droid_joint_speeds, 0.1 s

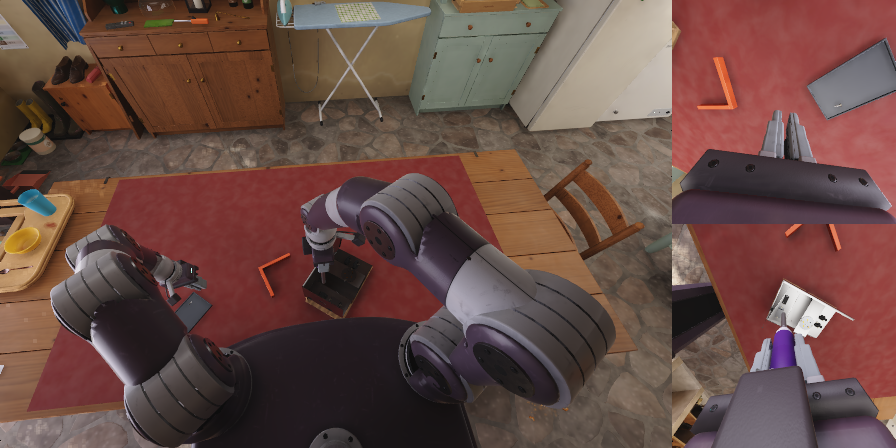R joints -31 -6 84 66 1 36 -60, 344 -16 1110, -1 1 -100, 100 0 -1, 31. L joints 38 70 38 50 26 33 -57, 411 393 901, 5 -26 -96, -7 96 -27, 9. Torso joints 954. Base. Camera 11 -7 1817, 53 -7 -84, -13 -99 0

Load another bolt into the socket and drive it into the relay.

[-0.02, -0.04, 0.01, 0.04, -0.04, -0.03, 0.05, 0.78, 0.08, -0.11, 0.01, -0.08, -0.48, -0.03, -0.98, 0.90, -0.012, 0.000, 0.000, 0.00]
